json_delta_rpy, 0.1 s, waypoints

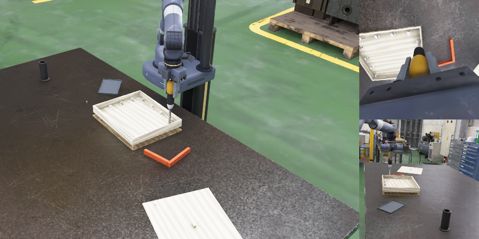R 438 431 200, 1 0 -100, -11 99 0, 36. Base. Camera 1514 1558 1062, -60 -59 -54, -73 68 5

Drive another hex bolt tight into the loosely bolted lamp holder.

{"arm": {"position": {"x": -0.3, "y": 0.9, "z": -1.0}, "grip": 0.00}, "base": {"forward": 0.0, "left": -0.1, "turn_left": 0.0}}
